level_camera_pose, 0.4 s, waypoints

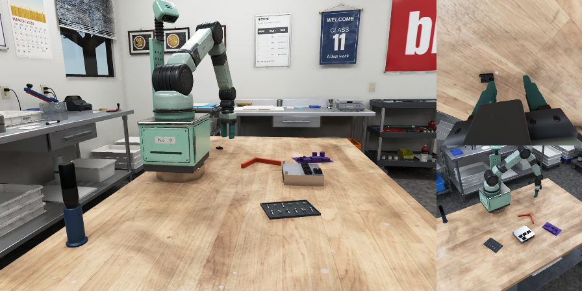R 46 289 1528, 0 100 0, 58 0 -82, 56. Camera 372, 0 22 98, 100 2 0
R512572632500600500558500418056

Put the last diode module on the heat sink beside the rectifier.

R504577645500600500550500414056
